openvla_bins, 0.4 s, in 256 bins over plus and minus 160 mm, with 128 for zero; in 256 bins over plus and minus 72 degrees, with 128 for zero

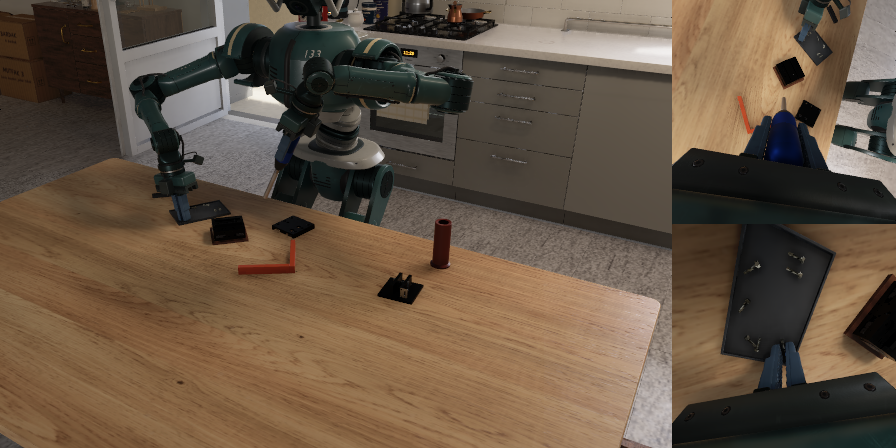R -413 -23 1777, 15 92 36, 85 7 -52, 7. L -115 -166 1486, -38 67 63, 43 -48 77, 35. Base. Camera 1551, 0 -89 -45

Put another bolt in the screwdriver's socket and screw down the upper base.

128 127 128 128 128 128 23 128 128 128 128 128 128 0 128 128 128
